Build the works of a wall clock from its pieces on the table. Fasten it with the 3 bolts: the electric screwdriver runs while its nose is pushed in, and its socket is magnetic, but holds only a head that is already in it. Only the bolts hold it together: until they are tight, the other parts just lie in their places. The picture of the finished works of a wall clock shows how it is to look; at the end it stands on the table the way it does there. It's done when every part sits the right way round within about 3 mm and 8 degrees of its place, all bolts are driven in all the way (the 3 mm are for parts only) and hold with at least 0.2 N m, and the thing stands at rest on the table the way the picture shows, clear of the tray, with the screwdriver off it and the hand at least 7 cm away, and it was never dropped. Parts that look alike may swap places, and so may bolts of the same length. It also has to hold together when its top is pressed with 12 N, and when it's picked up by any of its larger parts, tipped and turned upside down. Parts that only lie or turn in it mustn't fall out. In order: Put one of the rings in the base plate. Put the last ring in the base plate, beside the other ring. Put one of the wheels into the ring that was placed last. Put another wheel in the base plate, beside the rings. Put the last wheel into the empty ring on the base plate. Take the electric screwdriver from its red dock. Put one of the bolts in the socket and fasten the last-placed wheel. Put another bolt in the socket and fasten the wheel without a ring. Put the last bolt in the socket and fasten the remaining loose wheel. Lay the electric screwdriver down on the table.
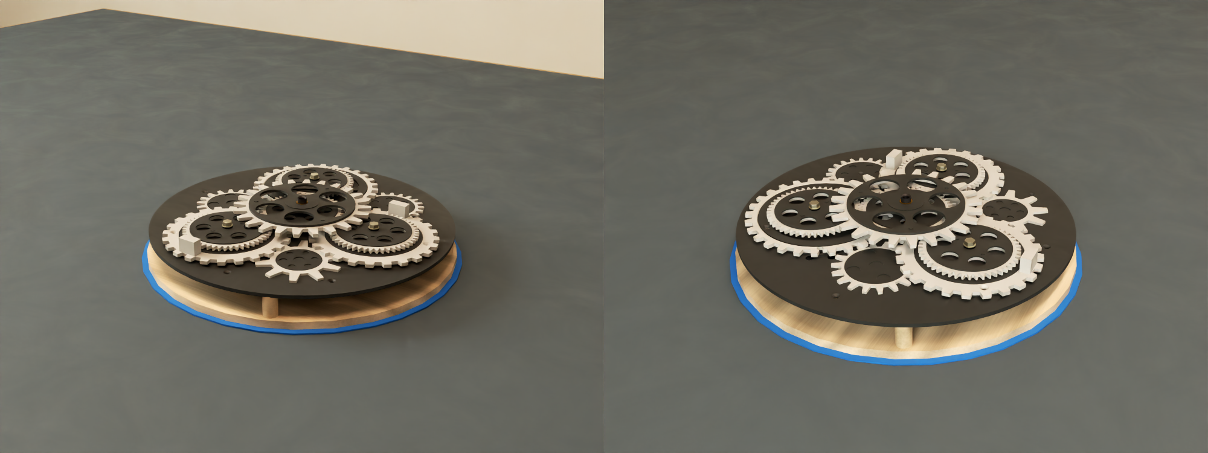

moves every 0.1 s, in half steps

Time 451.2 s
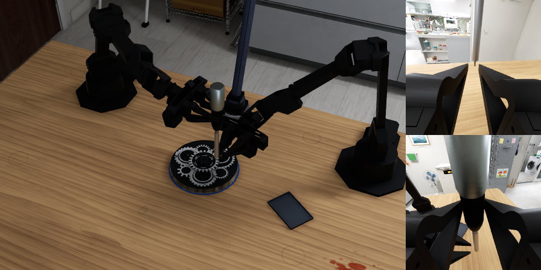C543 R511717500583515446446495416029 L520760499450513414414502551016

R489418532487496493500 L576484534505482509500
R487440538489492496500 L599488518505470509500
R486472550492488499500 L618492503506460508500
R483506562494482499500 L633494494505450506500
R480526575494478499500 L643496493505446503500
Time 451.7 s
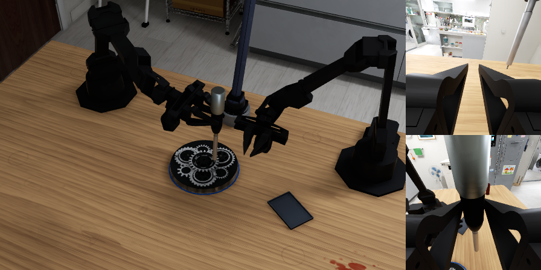C543 R511725504586518452453494412030 L540763501471515406405500530016

R479534583493476495500 L651496500506446501500
R474536590491476492500 L651496507504446499500
R467534593490480487500 L650494511502448496500
R460530591489484486500 L635492512501452494500
R458524582488490484500 L614490511501460494500
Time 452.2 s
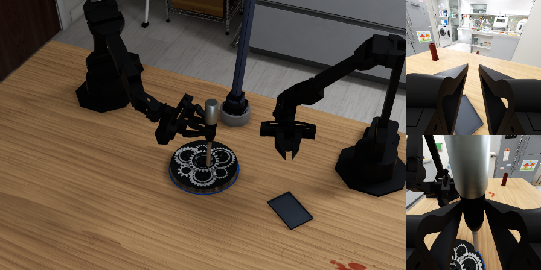C543 R508744517592519465466494406030 L565764502503517402400505498016

R463524566 L586490511500470497500
R472530542493500488500 L555490508500482500500
R480526523497502490500
R485508510 L515490503
R488498502
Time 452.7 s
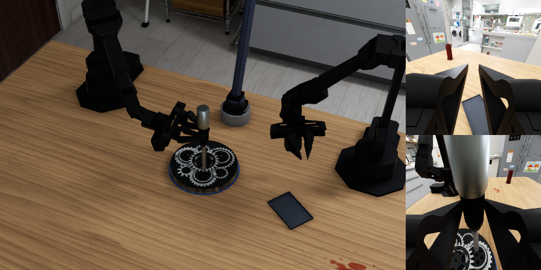C543 R503757526593515467468493406029 L575765503517517403402509485016

hold
hold
hold
R499484498
hold
hold
